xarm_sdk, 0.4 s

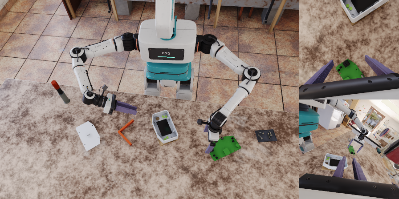R 464 -155 1048, 0 91 -42, 91 18 39, 27. L 529 267 846, 6 -11 -99, -100 -4 -5, 128. Base. Camera 1091 85 2176, -53 -12 -84, -11 99 -7
right.set_servo_cartesian([463.9, -155.4, 1047.6, 137.5, -55.3, 138.0])
right.set_gripper_position(182)
left.set_servo_cartesian([528.6, 266.6, 846.4, -176.9, -6.2, -88.1])
left.set_gripper_position(849)
base.move(0.0, 0.0, 0.0)

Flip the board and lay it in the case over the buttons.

right.set_servo_cartesian([463.8, -154.6, 1047.8, 137.7, -55.0, 138.1])
left.set_servo_cartesian([535.1, 325.9, 830.3, -178.2, -9.4, -71.3])
